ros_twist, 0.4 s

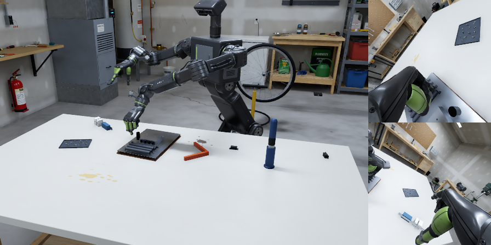R 520 -240 1018, 33 9 -94, 91 24 34, 72, tips 15 -12 123, 15 106 123, 6 43 75, -10 40 66, -21 39 59. L 617 100 839, -2 5 -100, -96 -28 1, 0, tips 21 -44 81, 17 -48 124, 7 -43 74, -10 -41 66, -22 -39 59. Base. Camera 1229 1495 1476, -52 -78 -36, -83 55 0

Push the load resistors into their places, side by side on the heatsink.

right_twist: {linear: {x: 0.000, y: 0.000, z: 0.000}, angular: {x: 0.00, y: 0.00, z: 0.00}}
right_gripper: {position: 0.072}
right_thumb: {thumb_x: 0.000, thumb_y: 0.000, thumb_z: 0.000}
right_index: {index_x: 0.000, index_y: 0.000, index_z: 0.000}
right_middle: {middle_x: 0.000, middle_y: 0.000, middle_z: 0.000}
right_ring: {ring_x: 0.000, ring_y: 0.000, ring_z: 0.000}
right_little: {little_x: 0.000, little_y: 0.000, little_z: 0.000}
left_twist: {linear: {x: 0.007, y: -0.001, z: 0.000}, angular: {x: 0.02, y: 0.00, z: 0.56}}
left_gripper: {position: 0.000}
left_thumb: {thumb_x: 0.000, thumb_y: 0.000, thumb_z: 0.000}
left_index: {index_x: 0.000, index_y: 0.000, index_z: 0.000}
left_middle: {middle_x: 0.000, middle_y: 0.000, middle_z: 0.000}
left_ring: {ring_x: 0.000, ring_y: 0.000, ring_z: 0.000}
left_little: {little_x: 0.000, little_y: 0.000, little_z: 0.000}
cmd_vel: {linear: {x: 0.000, y: 0.000}, angular: {z: 0.000}}
